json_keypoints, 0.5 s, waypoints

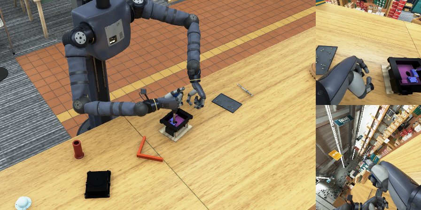R 609 -43 262, -5 99 10, 99 4 11, 0, tips 69 93 80, 21 38 76, 5 31 67, -11 30 66, -28 41 75. L 602 75 59, -7 -66 -75, -94 -20 27, 4, tips 18 -33 106, 18 -60 108, 6 -43 74, -10 -40 66, -21 -39 60. Base. Camera 1418 -1171 1415, -48 56 -67, 76 65 -1
{"right": {"points": [614.7, -162.2, 250.8, 598.8, -43.3, 261.4, 618.6, -42.5, 263.6], "thumb": [69.4, 92.9, 79.5], "index": [21.3, 37.6, 75.6], "middle": [5.3, 30.6, 66.6], "ring": [-11.2, 29.5, 65.6], "little": [-28.2, 41.1, 74.7]}, "left": {"points": [610.6, 154.0, 148.7, 591.2, 72.3, 62.2, 613.4, 77.1, 55.9], "thumb": [17.7, -33.5, 105.9], "index": [18.4, -60.5, 108.0], "middle": [6.0, -43.5, 74.2], "ring": [-10.1, -40.4, 65.7], "little": [-21.4, -39.1, 59.6]}, "base": [0.0, 0.0, 0.000]}

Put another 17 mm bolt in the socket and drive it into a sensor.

{"right": {"points": [614.5, -162.4, 246.6, 598.6, -43.5, 256.7, 618.5, -42.7, 258.9], "thumb": [64.2, 95.3, 79.3], "index": [21.5, 38.4, 71.4], "middle": [5.4, 32.9, 61.1], "ring": [-11.2, 30.8, 61.0], "little": [-28.3, 41.0, 72.3]}, "left": {"points": [610.3, 154.1, 148.9, 591.1, 72.4, 62.4, 612.9, 77.0, 56.2], "thumb": [17.9, -33.9, 106.3], "index": [18.4, -60.4, 108.0], "middle": [5.7, -43.8, 73.8], "ring": [-10.2, -40.3, 65.7], "little": [-20.6, -39.2, 59.6]}}
